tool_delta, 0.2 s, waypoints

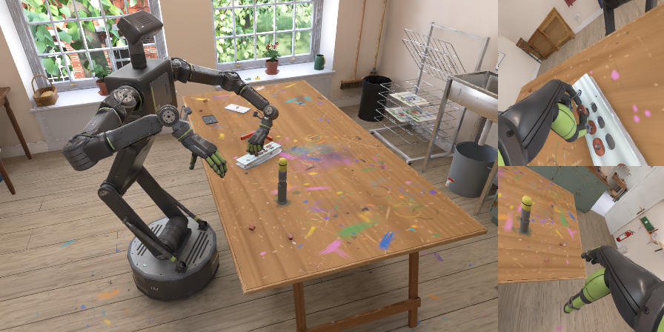R -161 660 999, 0 100 0, 97 0 -25, 96, tips 15 -12 123, 21 106 124, 4 106 125, -13 107 122, -28 104 102. L 7 936 1542, 5 100 -7, 75 1 66, 10, tips 18 -29 107, 18 -64 109, 6 -44 66, -10 -42 59, -21 -41 53. Base. Camera 980, -2 55 84, 100 3 0

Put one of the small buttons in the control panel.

R500500500 L501500503505500499490t500491496i502511494m500500499r500500499l500500499 B500500500
